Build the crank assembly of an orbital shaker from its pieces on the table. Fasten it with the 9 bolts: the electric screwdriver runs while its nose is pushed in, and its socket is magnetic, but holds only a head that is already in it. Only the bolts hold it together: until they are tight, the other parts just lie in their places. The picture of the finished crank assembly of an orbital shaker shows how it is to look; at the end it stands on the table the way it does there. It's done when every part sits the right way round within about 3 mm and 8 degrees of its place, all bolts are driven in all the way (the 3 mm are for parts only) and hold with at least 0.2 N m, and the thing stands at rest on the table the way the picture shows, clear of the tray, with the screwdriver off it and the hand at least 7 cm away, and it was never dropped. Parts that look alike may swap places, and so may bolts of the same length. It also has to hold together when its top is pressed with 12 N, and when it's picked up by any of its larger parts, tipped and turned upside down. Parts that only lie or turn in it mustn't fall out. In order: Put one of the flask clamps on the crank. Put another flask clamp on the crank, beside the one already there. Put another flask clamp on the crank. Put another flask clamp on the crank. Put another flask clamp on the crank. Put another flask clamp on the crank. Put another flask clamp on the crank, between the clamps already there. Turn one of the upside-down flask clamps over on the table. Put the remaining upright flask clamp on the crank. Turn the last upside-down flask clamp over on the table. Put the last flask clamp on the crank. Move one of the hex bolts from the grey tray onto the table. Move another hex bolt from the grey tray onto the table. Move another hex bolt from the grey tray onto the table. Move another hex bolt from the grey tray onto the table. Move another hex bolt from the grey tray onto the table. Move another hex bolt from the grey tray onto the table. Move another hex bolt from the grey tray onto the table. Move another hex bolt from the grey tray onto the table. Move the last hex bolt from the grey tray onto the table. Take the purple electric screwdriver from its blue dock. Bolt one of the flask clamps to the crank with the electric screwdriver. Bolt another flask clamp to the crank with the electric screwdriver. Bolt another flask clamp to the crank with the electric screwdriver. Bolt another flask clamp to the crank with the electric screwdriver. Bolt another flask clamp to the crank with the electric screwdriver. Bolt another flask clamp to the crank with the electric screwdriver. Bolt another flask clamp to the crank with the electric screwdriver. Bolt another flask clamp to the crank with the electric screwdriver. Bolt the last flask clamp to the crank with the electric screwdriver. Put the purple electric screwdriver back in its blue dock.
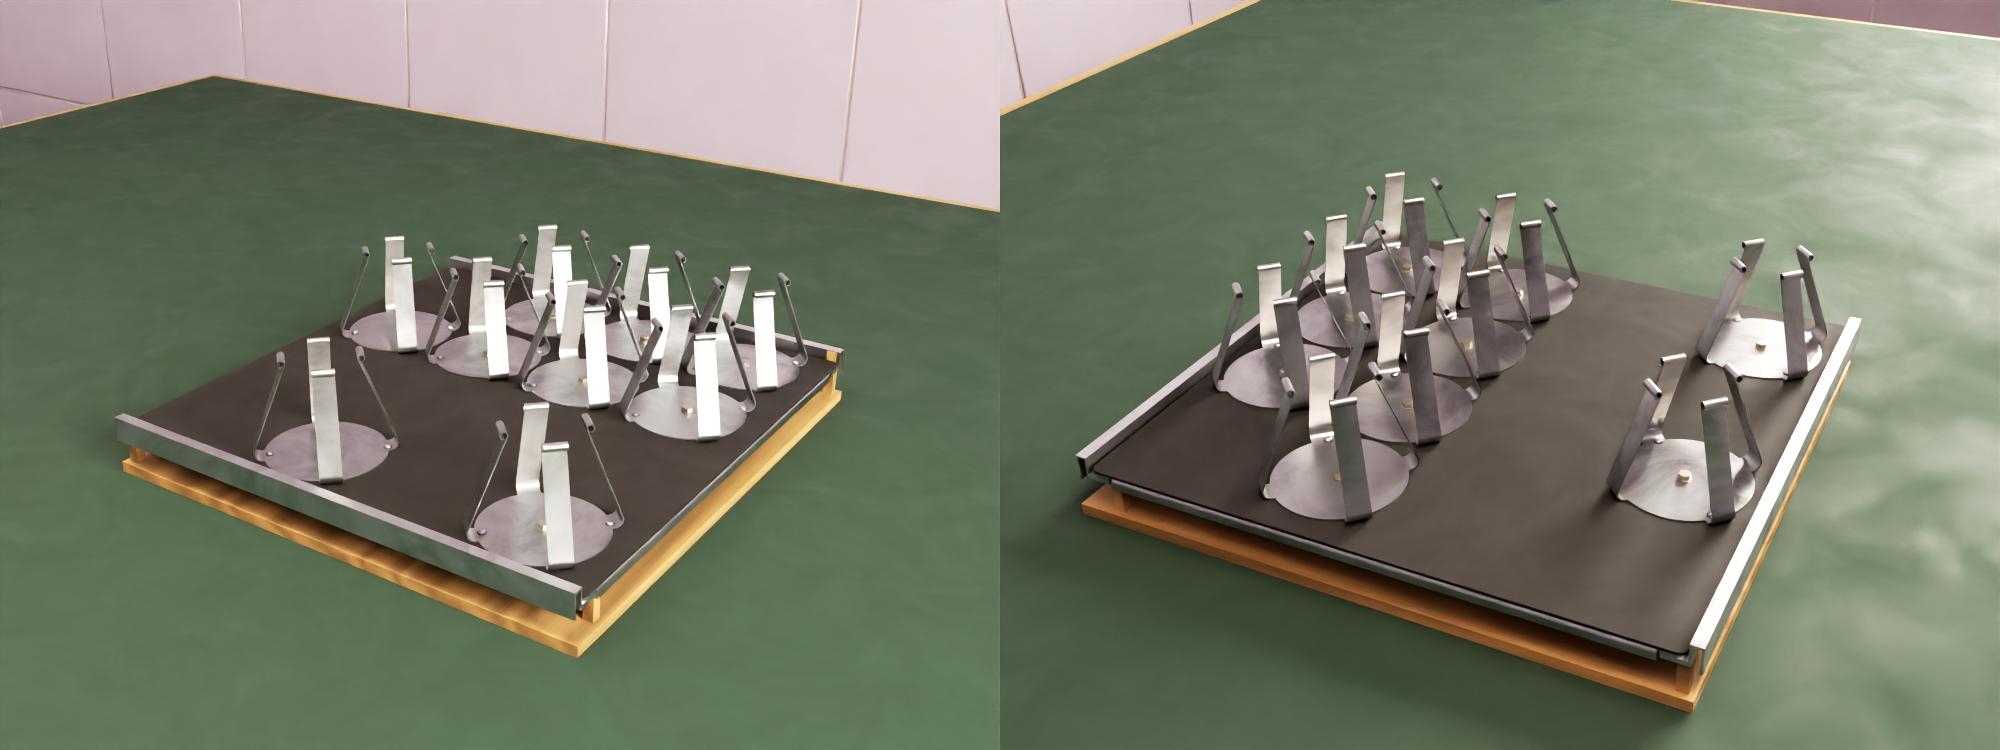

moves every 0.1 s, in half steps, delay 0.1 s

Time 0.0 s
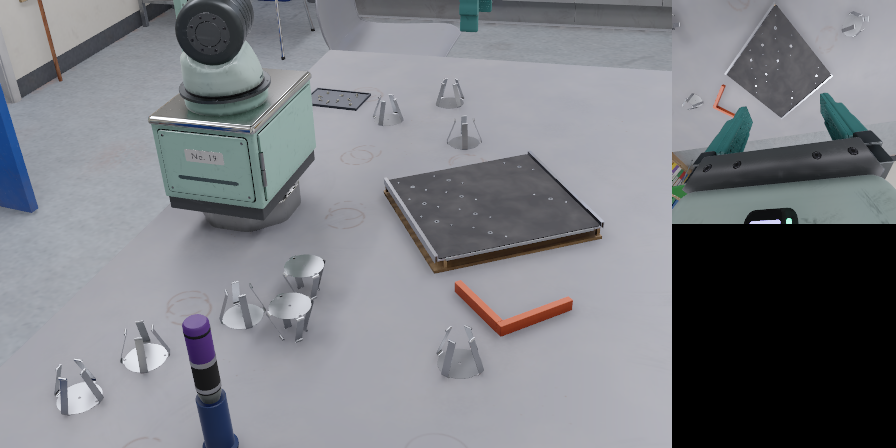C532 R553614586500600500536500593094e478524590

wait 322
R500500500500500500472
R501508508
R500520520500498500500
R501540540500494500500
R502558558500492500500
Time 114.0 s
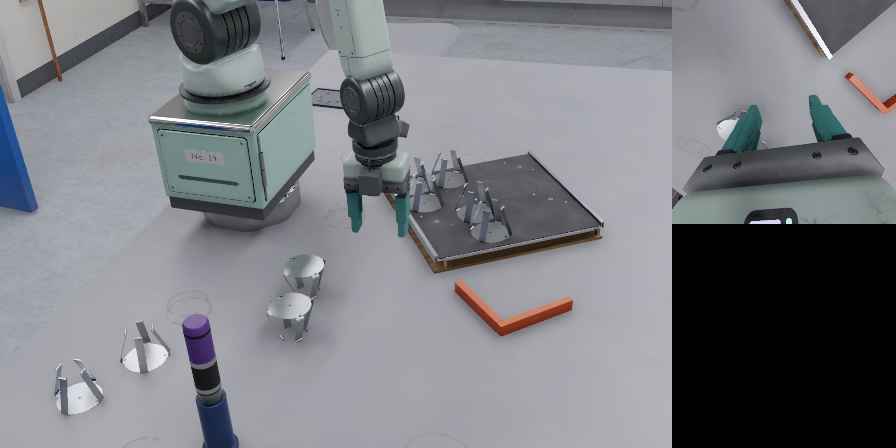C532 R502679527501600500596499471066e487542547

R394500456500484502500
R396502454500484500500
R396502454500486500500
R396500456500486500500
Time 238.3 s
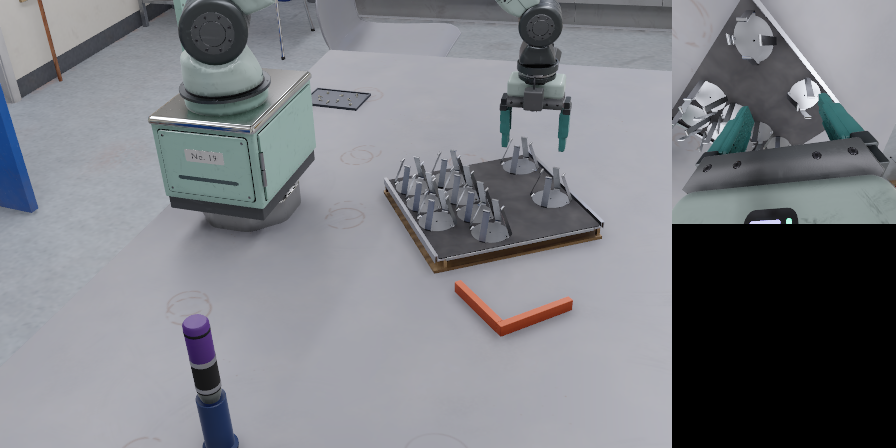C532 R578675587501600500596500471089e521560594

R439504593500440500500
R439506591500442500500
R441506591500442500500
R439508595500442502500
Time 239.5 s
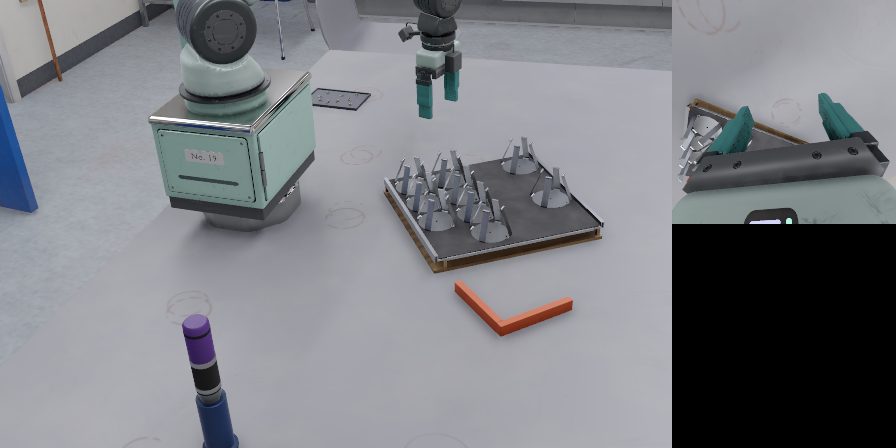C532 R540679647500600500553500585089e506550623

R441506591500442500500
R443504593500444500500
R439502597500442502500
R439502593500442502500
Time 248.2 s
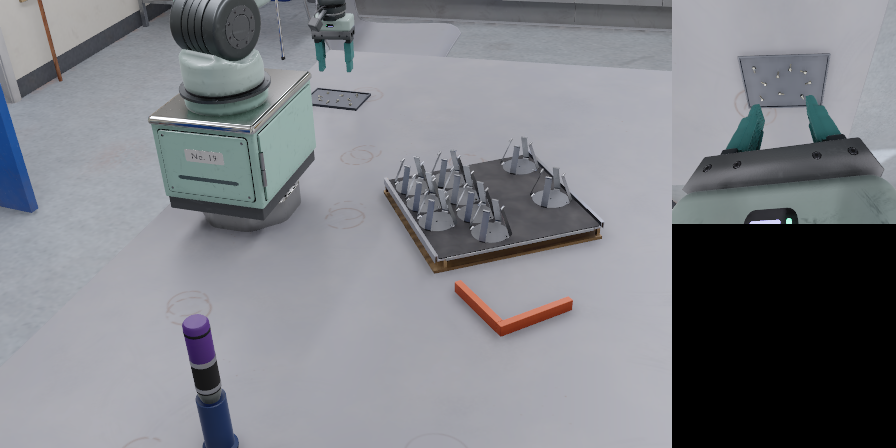C532 R490686725500600500402500521051e491574663

R508534499500426500470
R508536497500424500500e530540494
R508538497500426500500
R508534499500428502500
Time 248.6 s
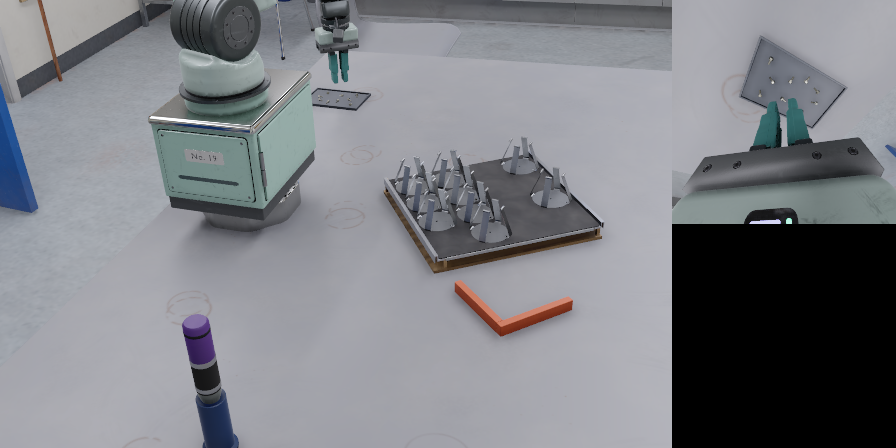C532 R492693725500600500405500469014e496582663

R506530500500434500500
R506528498502448500500
R502524500502466500500
R504520500500482500500
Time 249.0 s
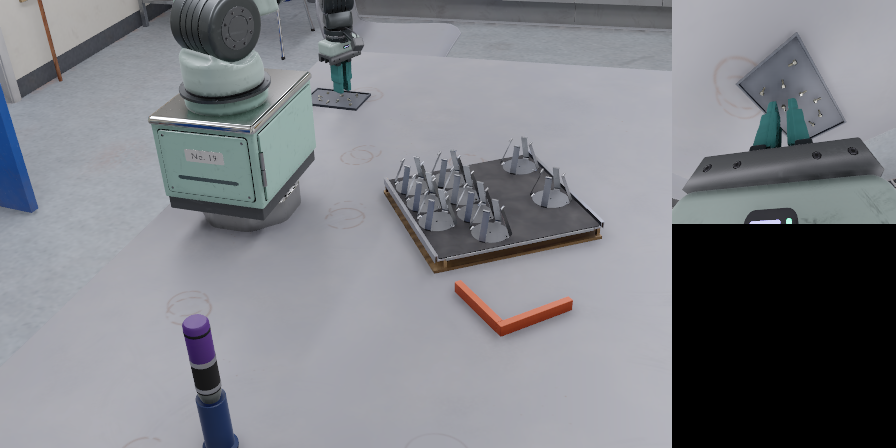C532 R493700725500600500426500433014e500589662

R498516500
R498512500
R498508500500500500486
hold
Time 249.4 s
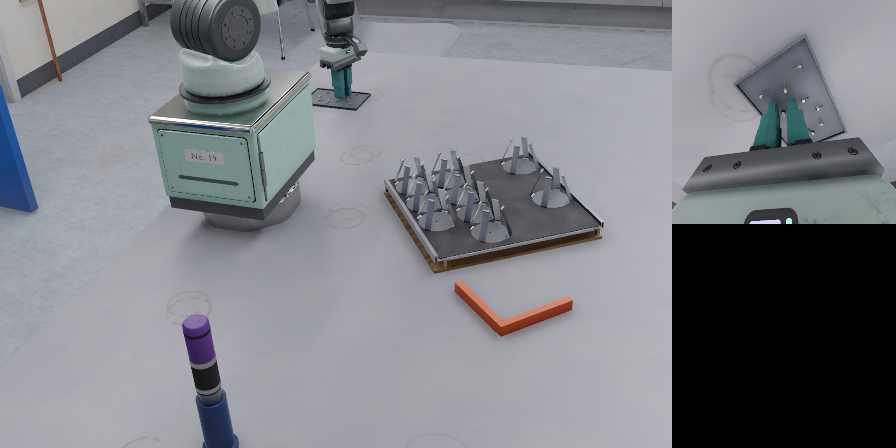C532 R493703725500600500429500429014e500592662

hold
hold
hold
R500492500
R500484500
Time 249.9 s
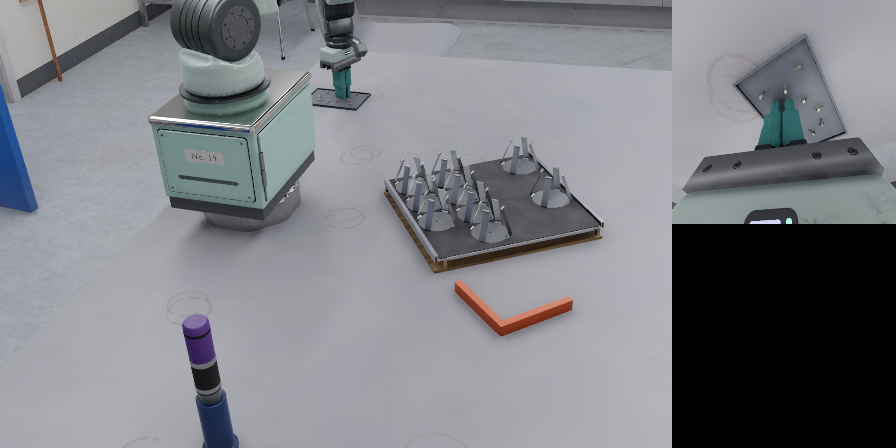C532 R493703725500600500429500429006e500592662

R500480500
R500482500
R500488500
hold
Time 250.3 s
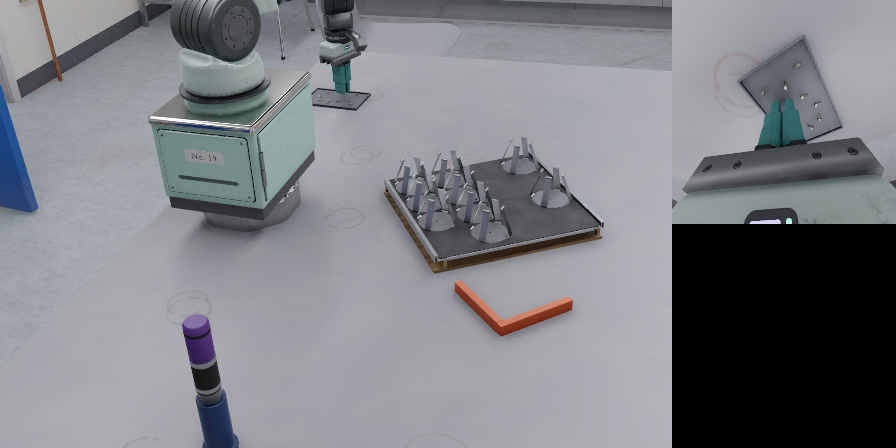C532 R493699725500600500429500429006e500589662

hold
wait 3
R508500497500496500500
R521500490500488500500
R543500481500476500500
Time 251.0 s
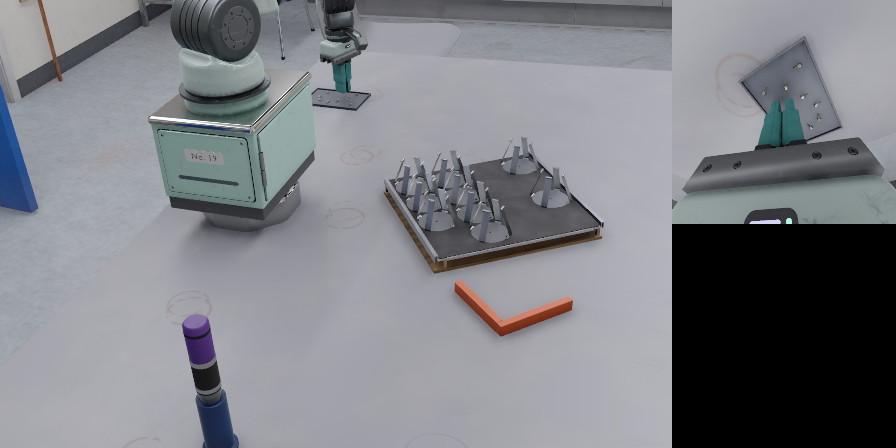C532 R495699724500600500432500427006e501589661

R562498471500464500500
R566500469500462500500
R564502469500464500500
R544508479500474500500
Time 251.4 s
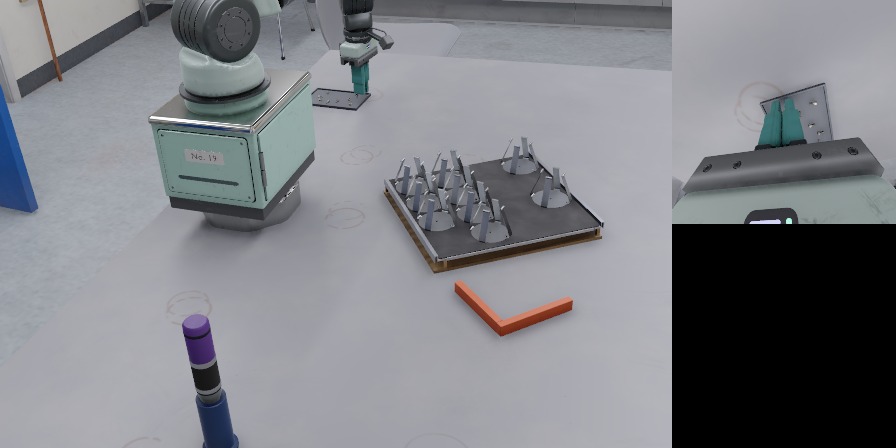C532 R506699719500600500450500414006e507590655

R527516488500484500500
R510520495
R504518498
R500514500
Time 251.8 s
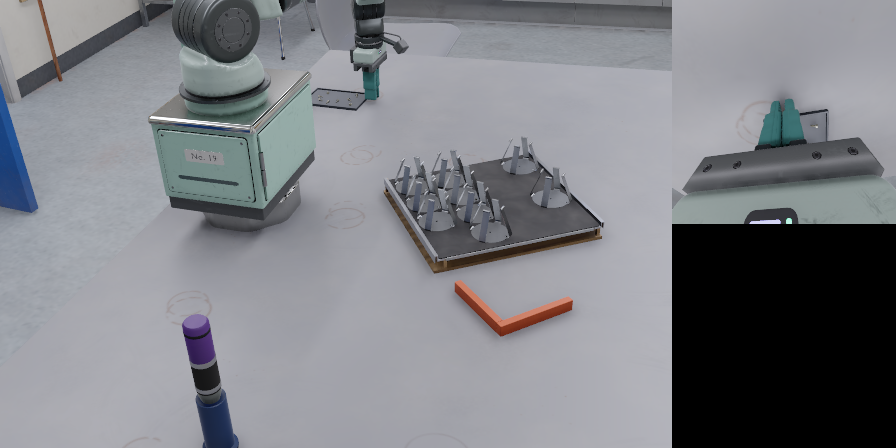C532 R511702717499600500459500409006e511593652

R500510500
hold
hold
hold
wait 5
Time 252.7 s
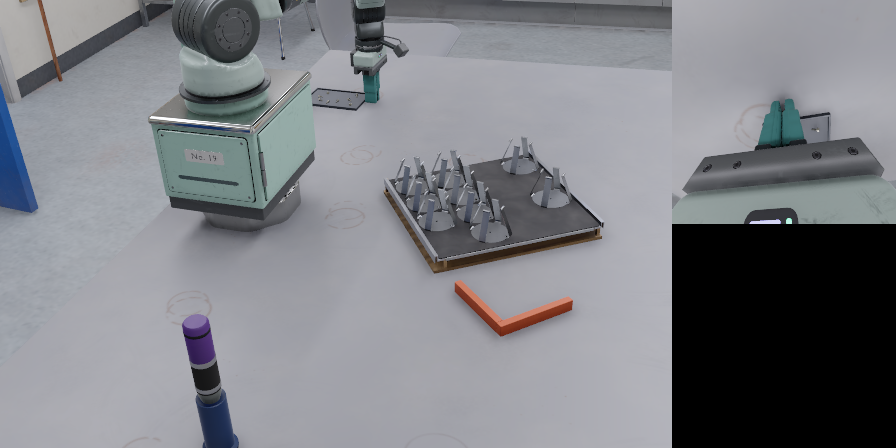C532 R511704717500600500459500409006e511594653

R500500500500500500514
R500500500500500500505
hold
hold
hold
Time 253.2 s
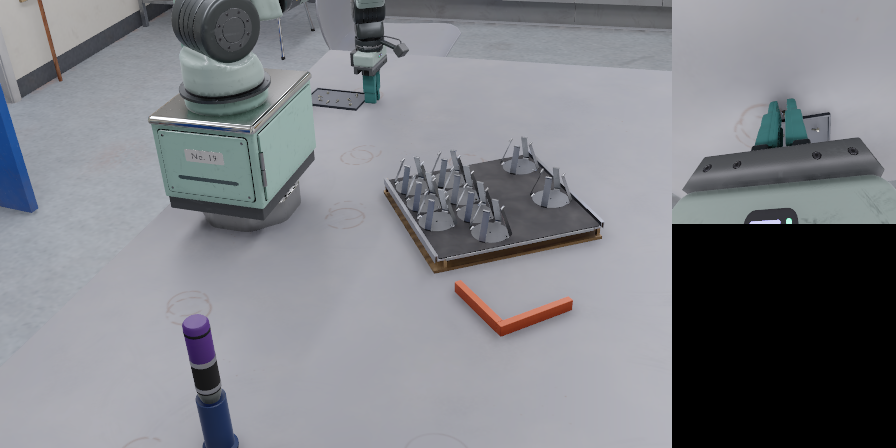C532 R511704717500600500459500409011e511594653

hold
R500494500
R498480502
R490470503500508500513
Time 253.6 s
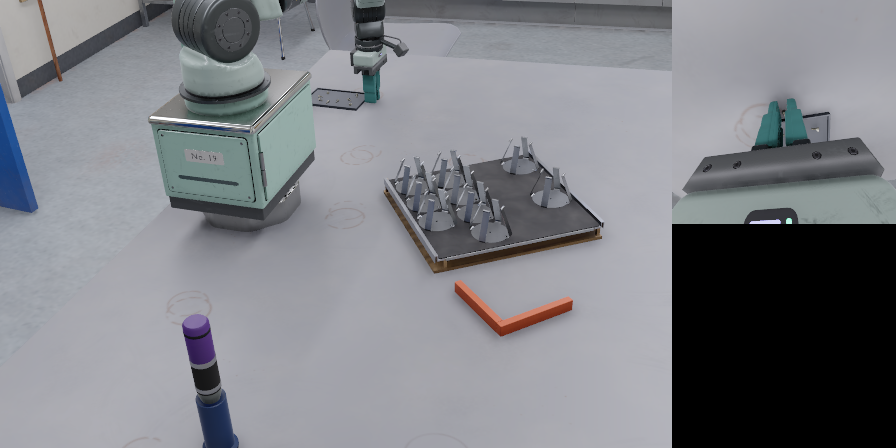C532 R511703716500600500459500409011e511594653

R476472504500524500500e492474503
R458482505500538500500
R442486508500550500500
R440490509500554500500
